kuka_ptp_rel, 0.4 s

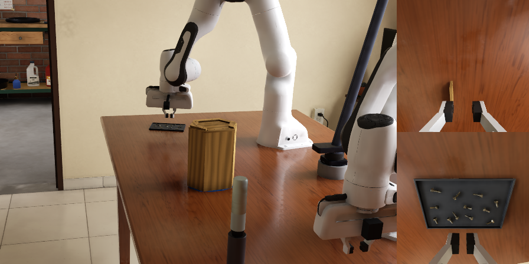R joints -28 21 -8 141 10 18 64, 430 -653 50, 0 0 -100, 95 -32 0, 10. L joints -154 11 96 169 -39 17 -109, 275 591 88, 0 -1 -100, -100 -2 0, 26. Camera 860 1435 626, -25 -92 -29, -97 25 3

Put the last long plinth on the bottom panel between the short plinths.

R: GRIP(9.8)
L: PTP_REL {A1 18.07, A2 -4.84, A3 -18.68, A4 0.86, A5 10.54, A6 -5.46, A7 -9.82}
